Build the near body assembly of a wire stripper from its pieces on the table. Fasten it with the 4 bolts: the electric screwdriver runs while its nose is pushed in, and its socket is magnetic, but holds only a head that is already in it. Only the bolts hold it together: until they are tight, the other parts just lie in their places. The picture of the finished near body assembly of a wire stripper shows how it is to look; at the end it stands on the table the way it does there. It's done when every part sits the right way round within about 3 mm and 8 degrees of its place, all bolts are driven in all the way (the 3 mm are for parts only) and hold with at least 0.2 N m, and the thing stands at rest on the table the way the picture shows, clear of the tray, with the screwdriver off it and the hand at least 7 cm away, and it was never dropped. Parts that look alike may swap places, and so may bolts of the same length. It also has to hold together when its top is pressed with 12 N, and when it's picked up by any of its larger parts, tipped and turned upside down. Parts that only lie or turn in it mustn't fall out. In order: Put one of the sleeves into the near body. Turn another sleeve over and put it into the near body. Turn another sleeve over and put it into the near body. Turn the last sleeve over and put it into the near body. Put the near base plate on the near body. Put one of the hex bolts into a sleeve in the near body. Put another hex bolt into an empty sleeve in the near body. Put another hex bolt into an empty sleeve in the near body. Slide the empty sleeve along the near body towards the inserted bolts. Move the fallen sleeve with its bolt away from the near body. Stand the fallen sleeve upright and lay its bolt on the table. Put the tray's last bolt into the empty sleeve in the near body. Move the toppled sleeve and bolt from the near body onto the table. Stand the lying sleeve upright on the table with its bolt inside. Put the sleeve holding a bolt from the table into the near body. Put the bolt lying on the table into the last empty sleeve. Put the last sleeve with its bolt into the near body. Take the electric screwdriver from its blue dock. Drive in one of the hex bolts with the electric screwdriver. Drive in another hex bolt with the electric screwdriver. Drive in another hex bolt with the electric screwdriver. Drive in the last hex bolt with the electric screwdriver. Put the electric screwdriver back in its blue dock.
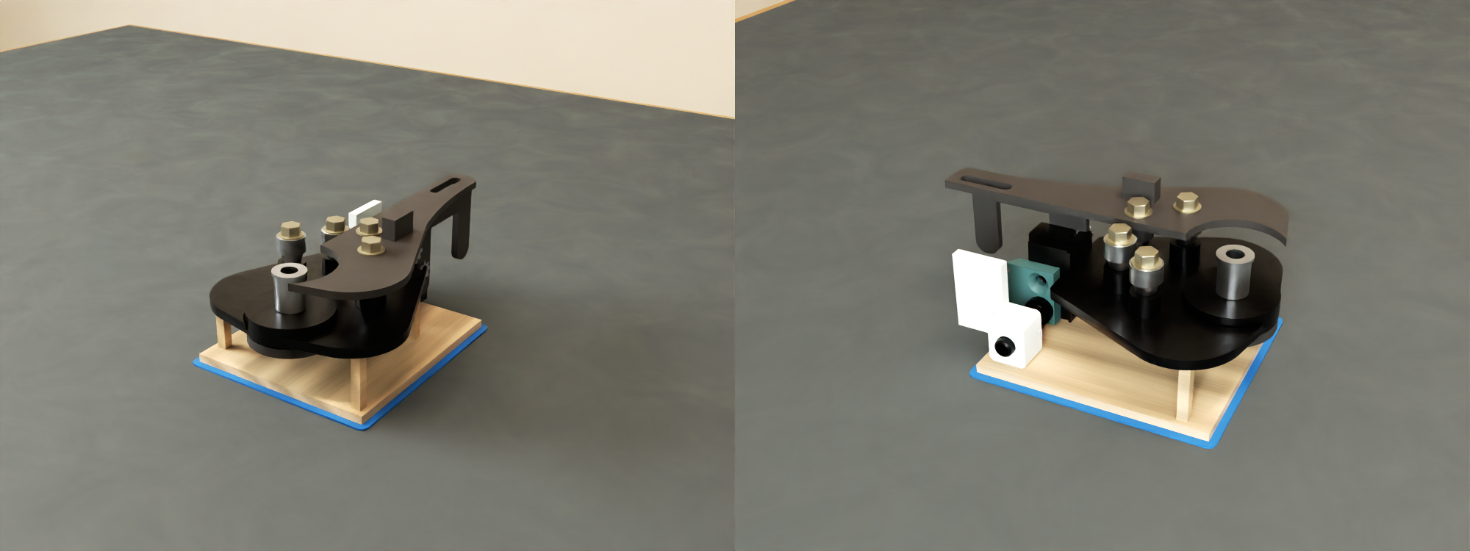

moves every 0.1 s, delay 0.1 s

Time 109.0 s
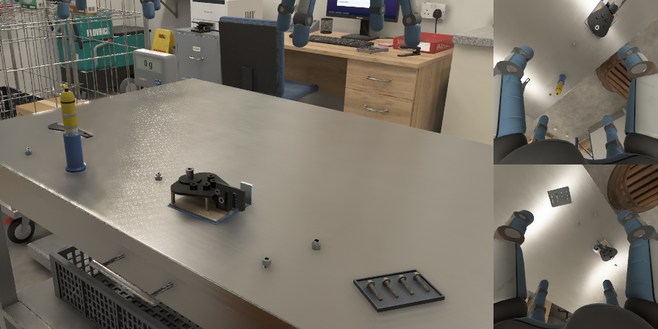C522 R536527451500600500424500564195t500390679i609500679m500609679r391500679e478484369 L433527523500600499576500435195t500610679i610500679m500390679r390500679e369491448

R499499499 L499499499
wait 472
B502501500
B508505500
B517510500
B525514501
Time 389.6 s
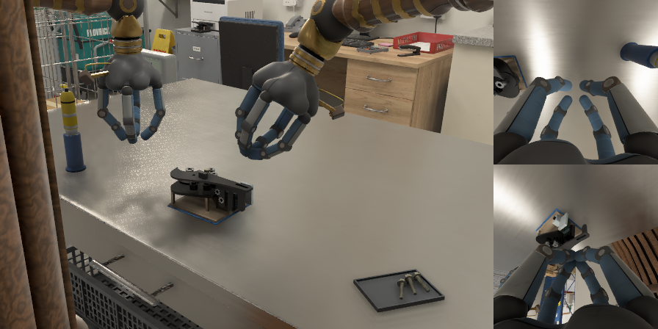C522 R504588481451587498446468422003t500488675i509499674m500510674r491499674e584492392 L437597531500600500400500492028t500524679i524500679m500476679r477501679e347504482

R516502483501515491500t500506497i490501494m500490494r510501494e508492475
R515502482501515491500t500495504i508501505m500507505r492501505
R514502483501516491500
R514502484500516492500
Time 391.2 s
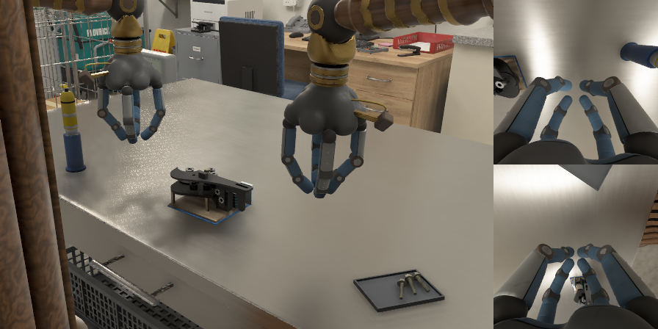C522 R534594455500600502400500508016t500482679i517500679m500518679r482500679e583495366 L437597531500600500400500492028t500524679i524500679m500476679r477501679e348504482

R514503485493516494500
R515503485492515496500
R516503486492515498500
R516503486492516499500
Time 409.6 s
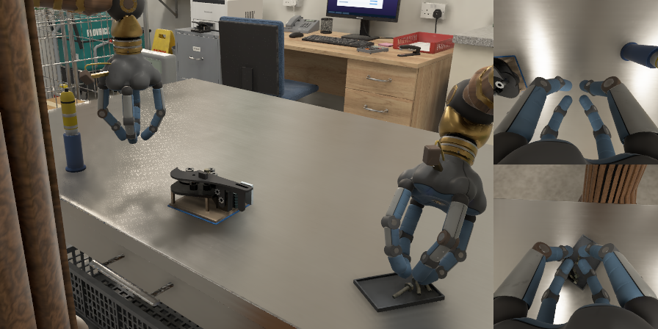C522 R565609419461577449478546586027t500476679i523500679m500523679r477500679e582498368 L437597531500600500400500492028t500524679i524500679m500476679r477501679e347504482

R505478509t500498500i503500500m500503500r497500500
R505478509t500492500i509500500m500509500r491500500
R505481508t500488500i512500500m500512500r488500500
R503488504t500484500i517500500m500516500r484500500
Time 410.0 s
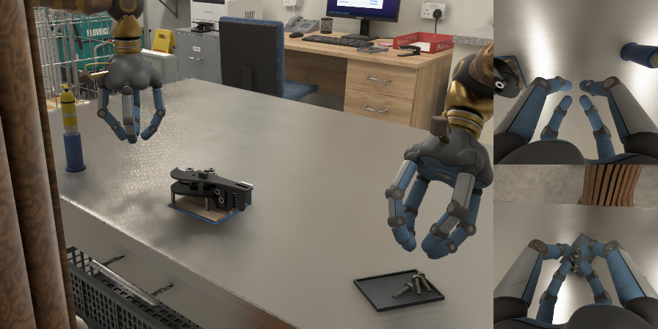C522 R567600424461577449478546586042t500469679i530500679m500530679r470500679e584494369 L437597531500600500400500492028t500524679i524500679m500476679r477501679e347504482

Rt500483500i518500500m500518500r482500500
Rt500482500i519500500m500519500r481500500
Rt500482500i519500500m500519500r481500500
Rt500483500i518500500m500519500r481500500
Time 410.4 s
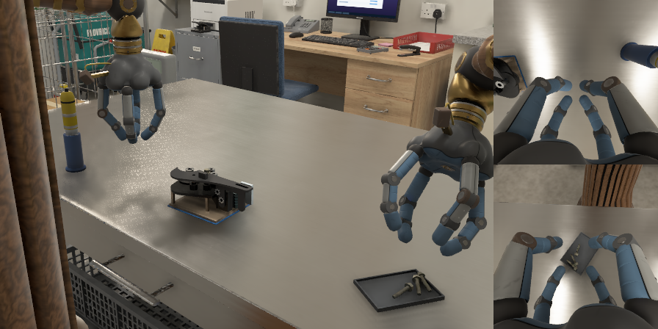C522 R568599424461577449478546586086t500446679i552500679m500552679r448500679e585493369 L437597531500600500400500492028t500524679i524500679m500476679r477501679e347504482

Ri513500500
hold
hold
hold
hold
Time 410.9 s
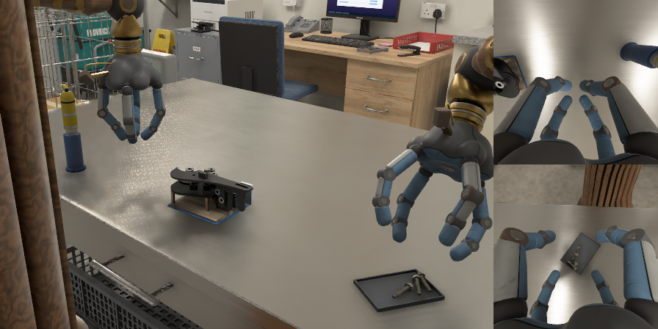C522 R568599424461577449478546586109t500436679i565500679m500565679r435500678e585493369 L437597531500600500400500492028t500524679i524500679m500476679r477501679e347504482

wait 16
R499500499501501500500t500504500i496500500m500496500r504500500
R496502496502505498500t500510500i491500500m500491500r509500500
R493505493504509495500t500512500i488500500m500488500r512500500
R492506491505510495500t500512500i488500500m500488500r512500500e496502475
R493506491505510495500t500512500i488500500m500488500r512500500
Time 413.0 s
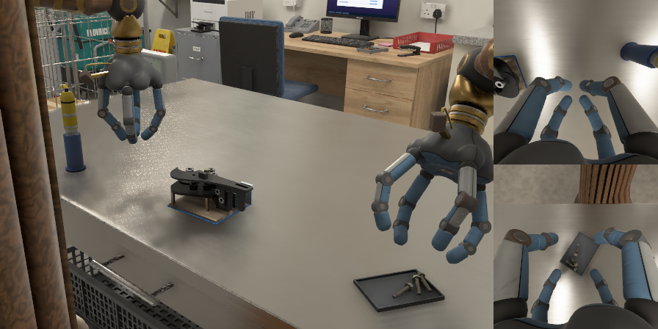C522 R566601422460580456488543590090t500446679i556500679m500556679r444500679e583494360 L437597531500600500400500492028t500524679i524500679m500476679r477501679e347504482

R493506492505511495500t500512500i488500500m500488500r511500500
R492506493505511495500t500512500i488500500m500488500r511500500
R492506493505510495500t500512500i488500500m500488500r511500500e493501476
R492507493504509496500t500512500i488500500m500488500r512500500e498496484
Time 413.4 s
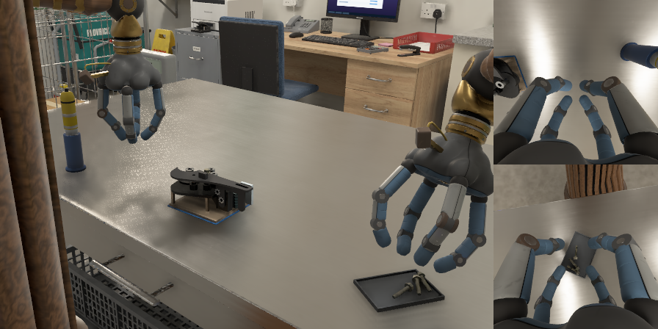C522 R563604420460586469506536593061t500461679i542500679m500542679r457500679e580495348 L437597531500600500400500492028t500524679i524500679m500476679r477501679e348504482

R495509496502505497500t500512500i488500500m500488500r512500500e502495497
R498511499t500513500i488500500m500488500r512500500e503498506
R499512500t500512500i488500500m500488500r512500500
R499510499t500506500i488500500m500488500r512500500
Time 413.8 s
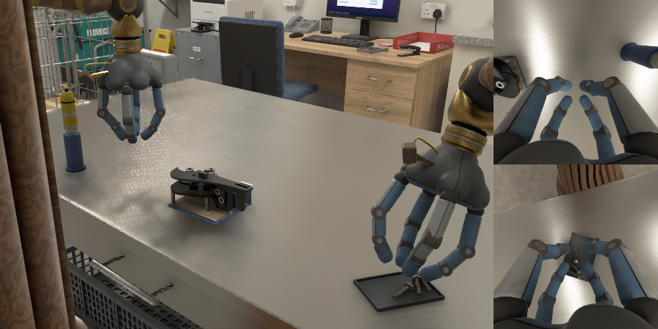C522 R562609418462588473513534593032t500476679i528500679m500528679r471500679e581494348 L437597531500600500400500492028t500524679i524500679m500476679r477501679e348504482

R499505499t500504500i494500500m500494500r506500500
Ri495500499m500495499r506500499
Rt500504498i495500497m500495497r504500497
Rt500501500i498500500m500498500r503500500
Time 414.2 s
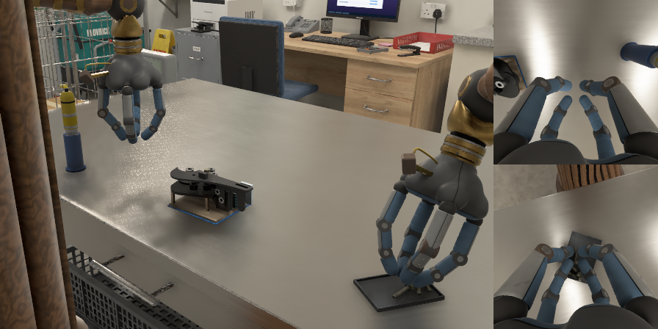C522 R562612418461588473513534593018t500482679i519500679m500519679r480500679e580495348 L437596531500600500400500492028t500524679i524500679m500476679r477501679e347504482

Rm500499500
Ri501500501
Rt500499500
R500501499
R500504500
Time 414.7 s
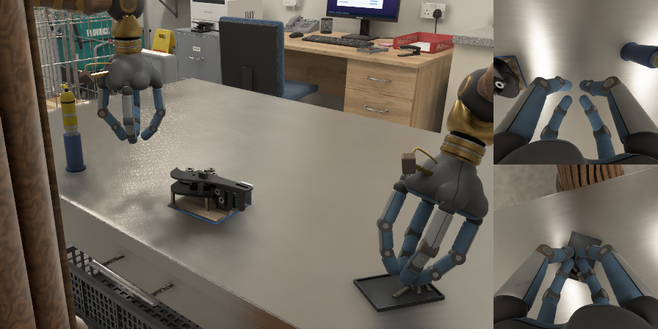C522 R562612418461588473513534593016t500482679i518500679m500518679r482500679e580495348 L437597531500600500400500492028t500524679i524500679m500476679r477501679e348504482

R500506500
R499506500
R499506499
R498506499
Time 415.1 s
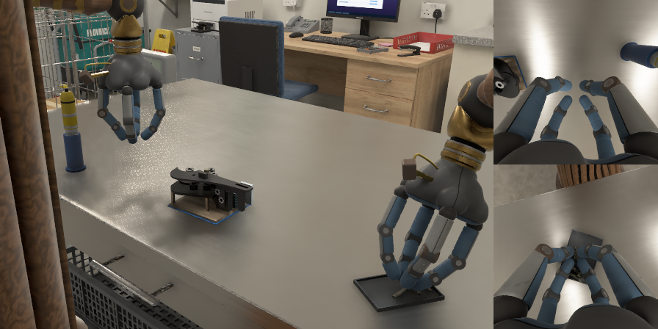C522 R562615419461588473513534593016t500482679i518500679m500518679r482500679e580497349 L437597531500600500400500492028t500524679i524500679m500476679r477501679e348504482

R497504498
R496502498
R497501497
R497500497r500502500
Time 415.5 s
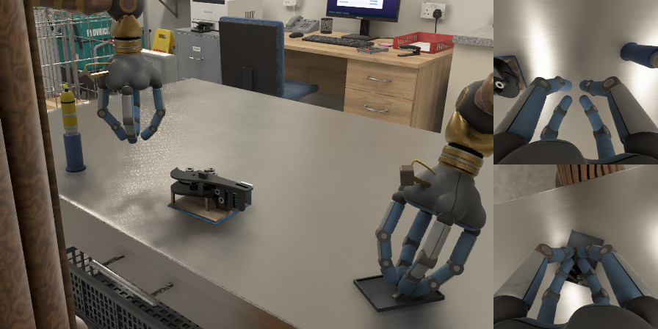C522 R561616418461588473513534593016t500482679i518500679m501518678r482498679e579498349 L437597531500600500400500492028t500524679i524500679m500476679r477501679e348504482

R496499497m498500501r500503500
R495499498
R495499498m497500500r500503499
R496500498
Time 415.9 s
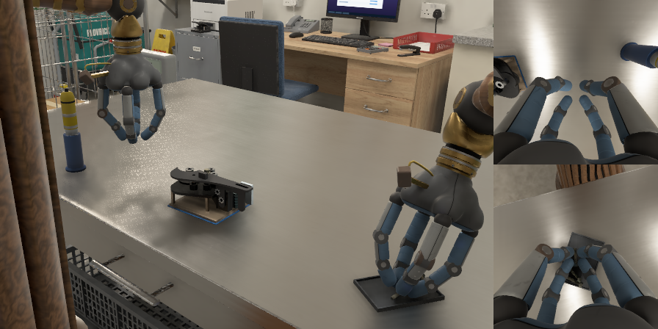C522 R560616417462588473513534593017t500482679i518500679m501519680r482499679e579498348 L437597531500600500400500492028t500524679i524500679m500476679r477501679e348504482

R497500498r501502499
R497499497
R497499498m499499500
R498499499
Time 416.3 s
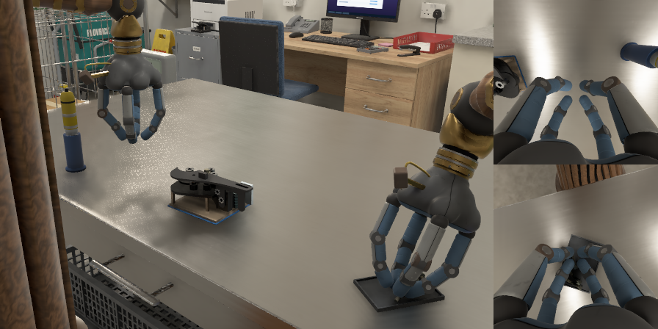C522 R559616417462588473513534593017t500482679i518500679m499518679r482501678e579498347 L437597531500600500400500492028t500524679i524500679m500476679r477501679e348504482

R499496499
R499494499m501500500r500499501
R499492499
R499492499500500501500t500498500i502500500m501502500r498499500
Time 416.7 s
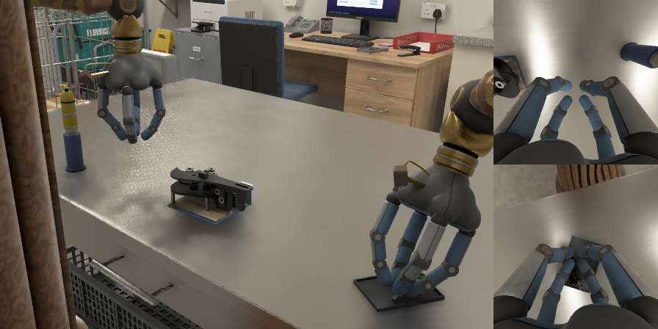C522 R559615417461588473513534593016t500482679i518500679m499518679r482501679e579497346 L437597531500600500400500492028t500524679i524500679m500476679r477501679e348504482

R501495500498500504500
R502499501495500508500
R502500502493500510500t500498500i502500500m500503500r497500500
R502500502493500511500i502500500
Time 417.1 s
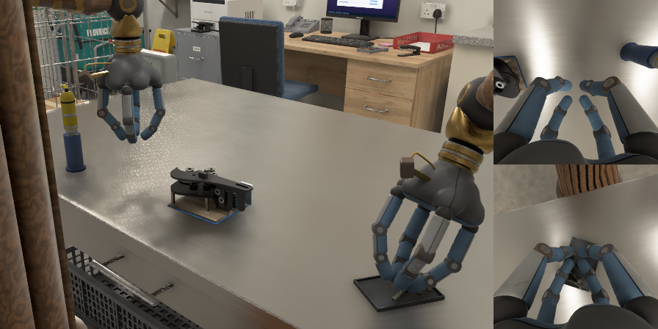C522 R559613417454583469510539592020t500480679i520500679m500519679r481500678e579499352 L437596531500600500400500492028t500524679i524500679m500476679r477501679e348504482

R503499501494500510500t500497500i503500500m500504500r496500500e502506529
R502499501494500509500i503500500
R501499500496500506500
hold
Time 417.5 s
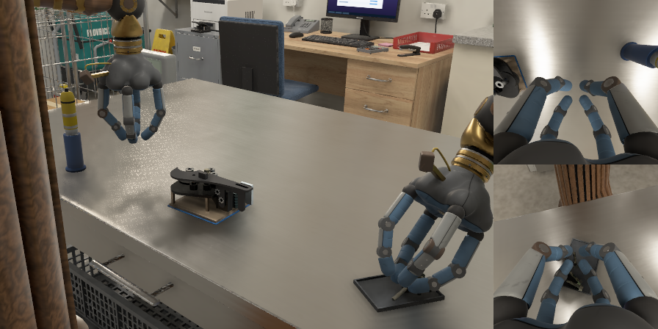C522 R560613418443572462503549587026t500477679i522500679m500523679r477500678e579501362 L437597531500600500400500492028t500524679i524500679m500476679r477501679e347504482

hold
hold
hold
hold
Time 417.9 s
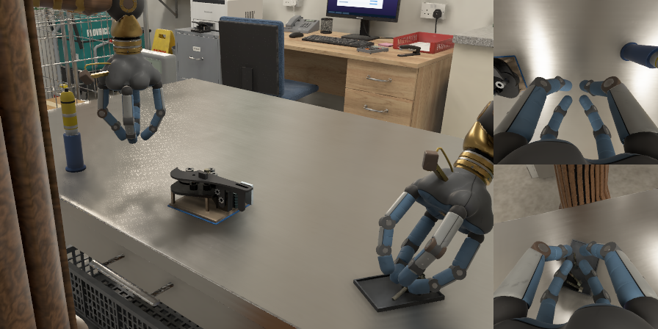C522 R560613417442572461503549587027t500477679i523500679m500523679r477500678e579501362 L437597531500600500400500492028t500524679i524500679m500476679r477501679e347504482

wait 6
R499499500
hold
hold
hold
hold
R499498499501499498500t500505500i495500500m500495500r504500500
R498498499504496494500
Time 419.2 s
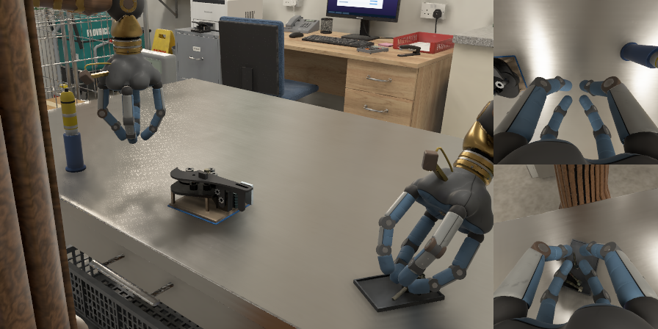C522 R560613417443573461503549587026t500478679i523500679m500523679r477500678e580501362 L437597531500600500400500492028t500524679i524500679m500476679r477501679e348504482

R498497499507495491500i495500500m500495500r504500500
R499497499508494490500t500502499i497500499m500496498r502500499
R499497498507494490500t500506497i491500496m500491495r508500496
R498497499507494490500t500501500i499500500m500499500r502500500
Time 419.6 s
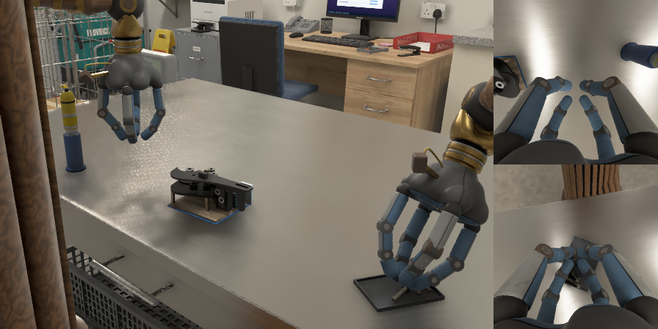C522 R561612417458584465501539592013t500483678i517500678m500516677r482500677e581496355 L437596531500600500400500492028t500524679i524500679m500476679r477501679e347504482

R498497500506495492500t500499501i501500501
R499498499503498496500
Rm500502501
hold
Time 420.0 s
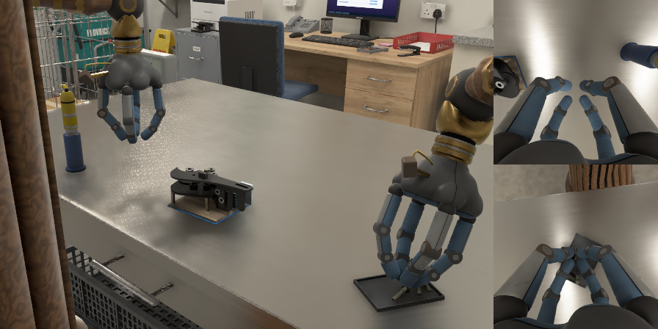C522 R561612417465588468500534594015t500482679i517500679m500517679r482500678e582494351 L437597531500600500400500492028t500524679i524500679m500476679r477501679e348504482

hold
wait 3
R500501500
R500503501
R500504501
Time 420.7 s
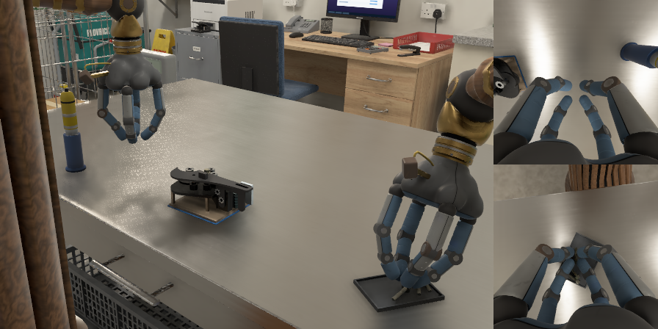C522 R561613418465588468500534594016t500482679i517500679m500518679r482500678e581495352 L437596531500600500400500492028t500524679i524500679m500476679r477501679e348504482

R500505500
R499505499
R499505498
R498502498
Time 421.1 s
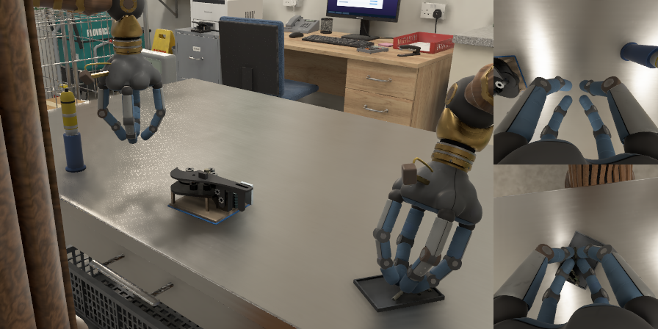C522 R561615418465588468500534594015t500482679i517500679m501517679r483500678e581496353 L437597531500600500400500492028t500524679i524500679m500476679r477501679e348504482

R497501497r500500501
R496501496
R496500496
R495500496r500502500
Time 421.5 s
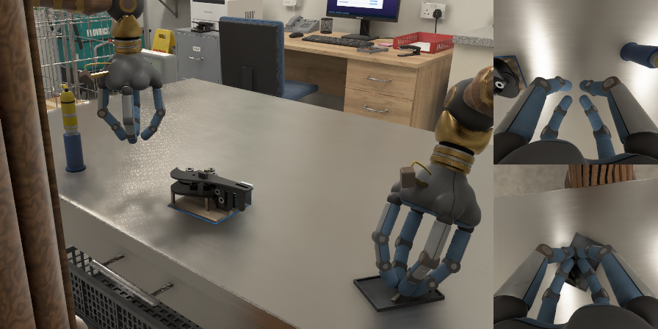C522 R560616417465588469500534594015t500482679i517500679m501517679r482499679e581496352 L437597531500600500400500492028t500524679i524500679m500476679r477501679e348504482

R495500496m498501500r500502500
hold
Rr500503500
R499498499
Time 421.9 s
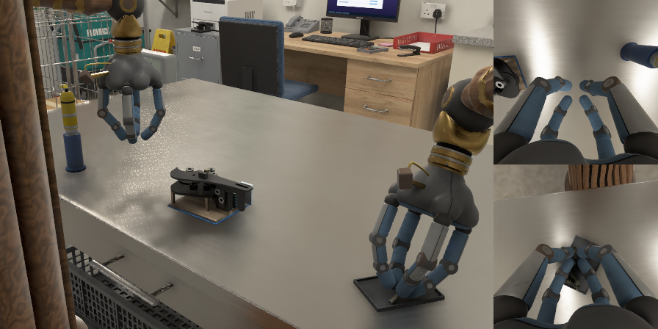C522 R559616416465588469500533594016t500482679i517500679m501518678r482499679e580496351 L437597531500600500400500492028t500524679i524500679m500476679r477501679e348504482

R499495499m497501501
R499494499m497500501
R499493499t500498500i502500500m498502501r498501500
R500495500497500504500m501501500r498499500e504499512
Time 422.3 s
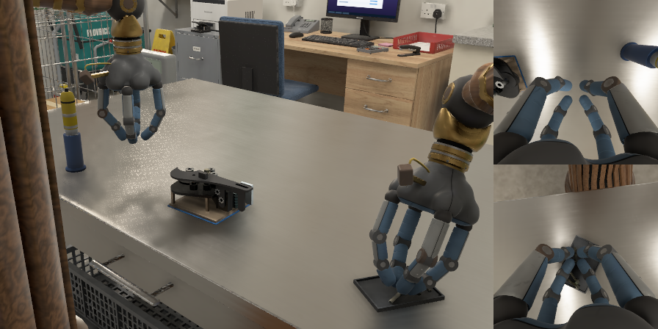C522 R559614416465588468500534594017t500482679i518500679m498519680r482501679e581495350 L437597531500600500400500492028t500524679i524500679m500476679r477501679e348504482

R501498500494500508500t500498500i503500500
R502499502492500509500t500498500i503500500m502502499r497499500
R502499503492500509500t500498500
R502500503492500509500t500497500i503500500m500503500r497500500
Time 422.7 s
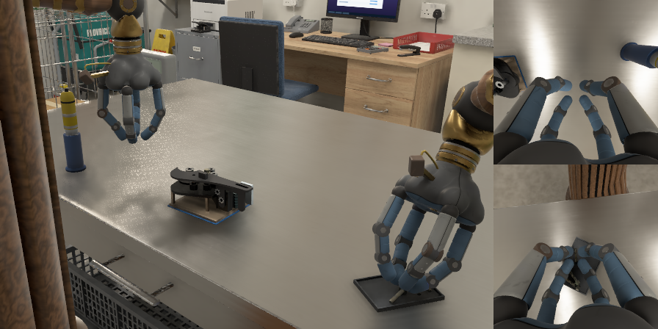C522 R560613417454579459495543590022t500479679i521500679m500521679r479500679e582497360 L437597531500600500400500492028t500524679i524500679m500476679r477501679e348504482

R501500502493500509500m500503500
R500499500495500505500
hold
R499499499
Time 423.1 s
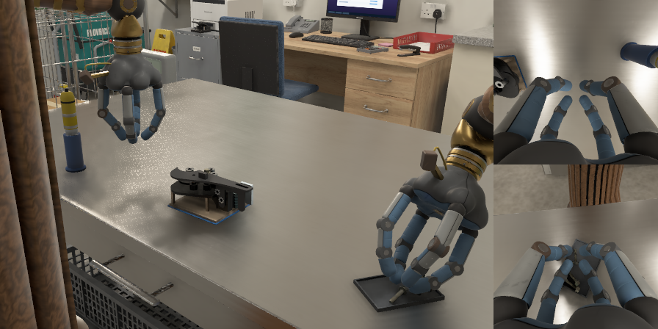C522 R561613417448572454491550586027t500477679i523500679m500523679r477500679e581500367 L437597531500600500400500492028t500524679i524500679m500476679r477501679e347504482

hold
hold
hold
hold
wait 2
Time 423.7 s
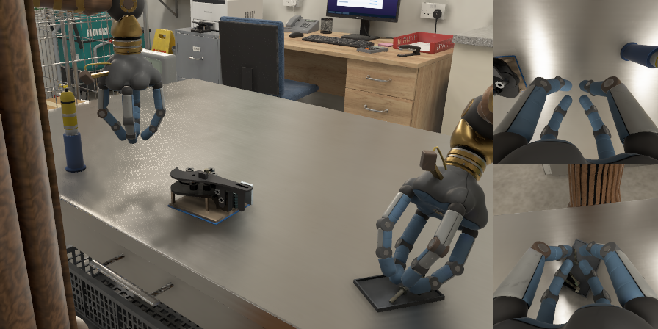C522 R561613417448572454491550586027t500477679i523500679m500523679r477500679e581500367 L437597531500600500400500492028t500524679i524500679m500476679r477501679e347504482

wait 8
R499503500501499500500
R499507500501498500500
R499506500500498500500
R500503500t500503500i498500500m500498500r503500500
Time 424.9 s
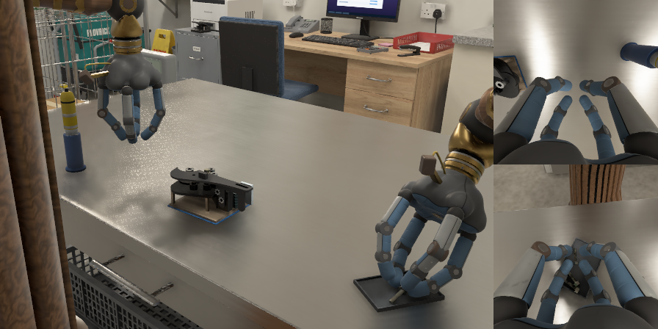C522 R561615417449572453489549586027t500477679i523500679m500523679r478500679e580501369 L437597531500600500400500492028t500524679i524500679m500476679r477501679e347504482

R500502500t500505500i495500500m500495500r504500500
R500502499t500505500r504501501
R499503499t500506500i495500500m500495500r504501501
R499503499t500505500i495500500m500499500r504502501
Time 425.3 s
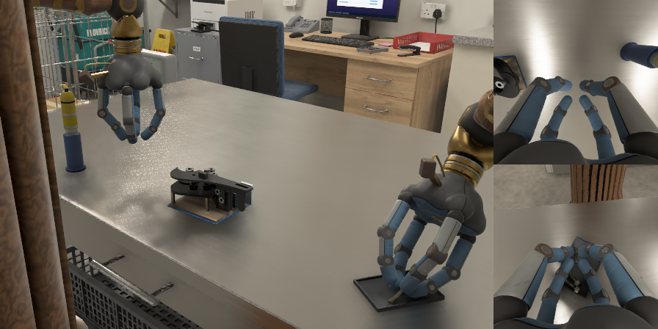C522 R561616418449572453489549586016t500483679i518500679m501519679r484498678e580502369 L437596531500600500400500492028t500524679i524500679m500476679r477501679e347504482

Rt500506500i495500500m499501500r504502500
Rt500506500i495500500r505503500
Rt500506500i494500500r505503500
Rt500507499i494500500r506503500
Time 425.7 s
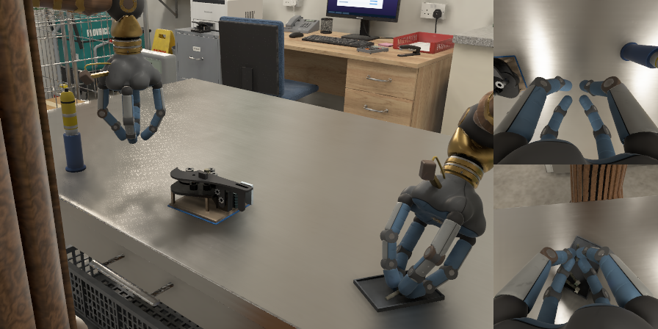C522 R561617418449572453489549586011t500488680i513500679m502518678r487498680e580502370 L437597531500600500400500492028t500524679i524500679m500476679r477501679e348504482

Ri494500499r507502499
Rt500505497i496499498m498500500r505502497
Rt500506496i495499496m498498499r507501495
hold
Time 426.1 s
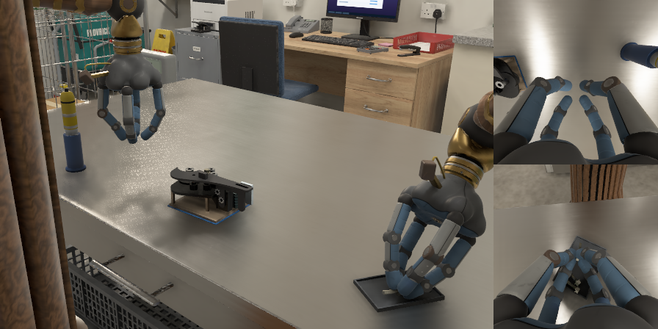C522 R561617418449572453489549586009t500489680i511501680m502518678r489499680e580502370 L437597531500600500400500492028t500524679i524500679m500476679r477501679e348504482

R498498499t500506497i495499497m498497499
R498496499
R499494499
R500492499
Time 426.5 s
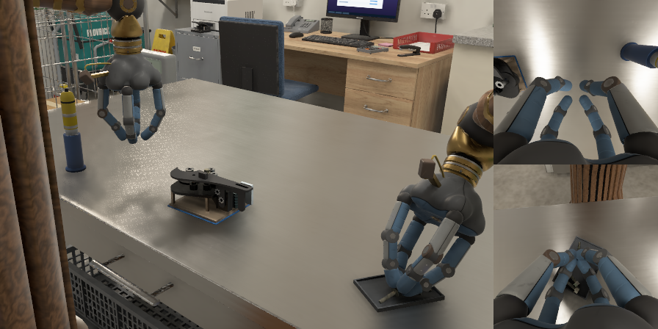C522 R561616418449572453489549586006t500491680i511502679m500516677r489501680e580501369 L437597531500600500400500492028t500524679i524500679m500476679r477501679e347504482

R500490499
R500490499
R499490499e504494502
R499491499
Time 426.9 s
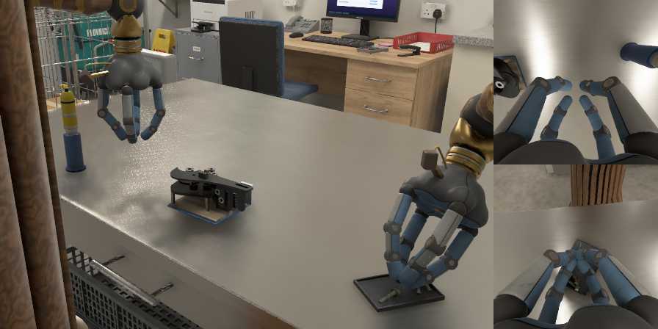C522 R561612417449572453489549586006t500491680i511502679m500516677r489501680e581499367 L437596531500600500400500492028t500524679i524500679m500476679r477501679e347504482

R499494499
hold
hold
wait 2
R499501499t500511494i486498492m500490495r515499492
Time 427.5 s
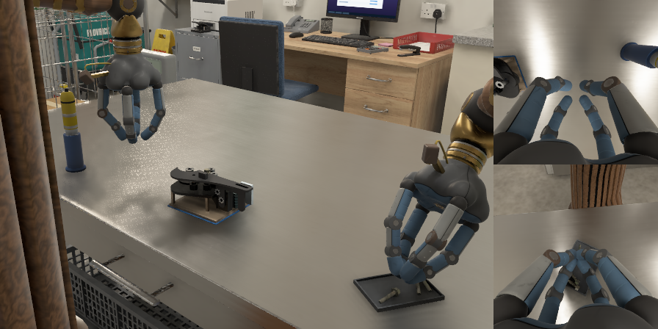C522 R561611417449572453489549586006t500491680i511502679m500516677r489501680e582498367 L437597531500600500400500492028t500524679i524500679m500476679r477501679e347504482

R499505499t500518489i476498485m500480488r525499484
R501500501t500514491i481498488m500485491r520498487
R505488505t500503495i493498494m500494496r508498493
R508480507t500494499i504498499m500500501r497498498
